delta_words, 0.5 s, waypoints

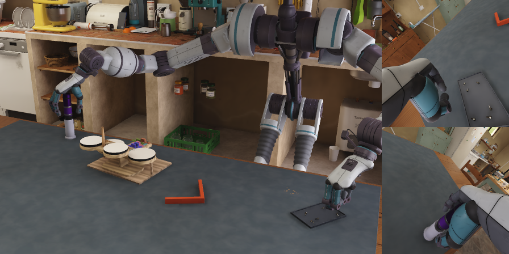R -540 657 1862, -3 100 0, -94 -3 -34, 64, tips 22 16 153, 33 100 155, 9 100 154. L 444 716 1159, 0 100 0, 78 0 63, 0, tips 24 -44 134, 27 -72 136, 9 -54 93. Base. Camera 1547, 0 37 93, 100 0 0

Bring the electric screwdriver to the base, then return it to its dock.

R left 1 up 22 near 1 open 1t500500500i500500500m500500500 L right 0t500500500m500500500 B500500500
